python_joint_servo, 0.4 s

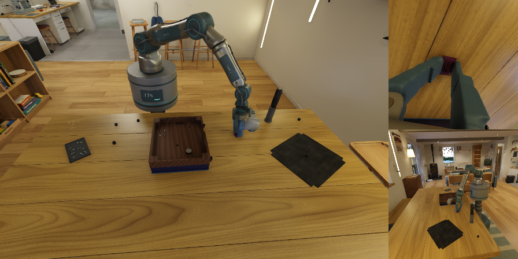R joints -50 64 74 -15 32 139, 509 525 776, 22 5 -97, 95 23 23, 23. Torso joints 208. Base. Camera 1226 201 1467, -74 7 -67, 7 100 2
arm.servo_j([-0.879, 1.123, 1.292, -0.262, 0.552, 2.427])
arm.gripper.move(0.023)
torso.move(0.208)
base.move(0.000, 0.000, 0.000)

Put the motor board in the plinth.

arm.servo_j([-0.874, 1.087, 1.320, -0.247, 0.556, 2.379])
arm.gripper.move(0.020)
